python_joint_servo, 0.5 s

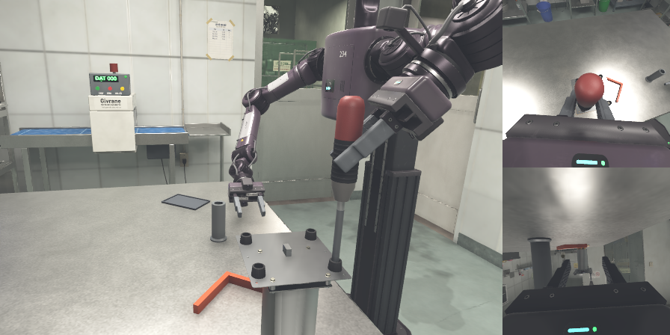R joints 56 34 -109 86 5 22 -130, 422 79 61, 7 94 -33, -100 7 -1, 60. L joints 36 114 -50 87 -35 41 74, 456 611 352, 64 -25 -73, -36 -93 0, 33. Torso joints 762. Base. Camera 687 989 447, -27 -93 -25, -96 27 3
right.servo_j([0.970, 0.589, -1.904, 1.501, 0.088, 0.392, -2.274])
right.gripper.move(0.060)
left.servo_j([0.634, 1.985, -0.869, 1.515, -0.616, 0.708, 1.298])
left.gripper.move(0.033)
torso.move(0.762)
base.move(0.000, 0.000, 0.000)

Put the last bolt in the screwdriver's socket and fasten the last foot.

right.servo_j([0.965, 0.583, -1.905, 1.491, 0.090, 0.396, -2.275])
left.servo_j([0.728, 1.946, -0.899, 1.502, -0.710, 0.678, 1.237])
left.gripper.move(0.000)
torso.move(0.765)
